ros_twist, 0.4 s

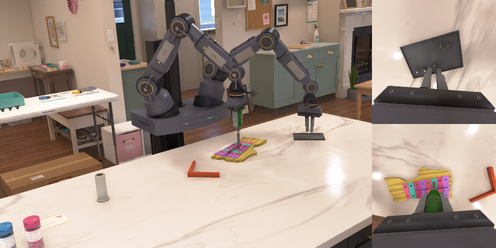R 436 24 917, -1 0 -100, 35 -94 0, 29. L 465 474 791, 0 0 -100, -91 -41 0, 12. Base. Camera 1759 -1112 1434, -80 52 -28, 56 83 -7

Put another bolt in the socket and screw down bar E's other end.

right_twist: {linear: {x: -0.002, y: -0.001, z: -0.014}, angular: {x: 0.00, y: 0.00, z: 0.00}}
right_gripper: {position: 0.000}
left_twist: {linear: {x: 0.000, y: 0.000, z: 0.000}, angular: {x: 0.00, y: 0.00, z: 0.00}}
left_gripper: {position: 0.012}
cmd_vel: {linear: {x: 0.000, y: 0.000}, angular: {z: 0.000}}
